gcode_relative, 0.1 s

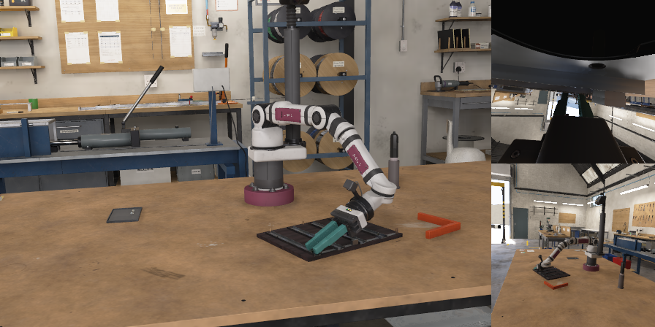R 559 -17 25, 31 -85 -42, 94 35 -2, 19. Camera 1698 -378 447, -97 17 -18, 18 98 -3

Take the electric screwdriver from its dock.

G91 G1 X0.0 Y0.0 Z0.0 A0.0 B0.0 C0.0 S21.1
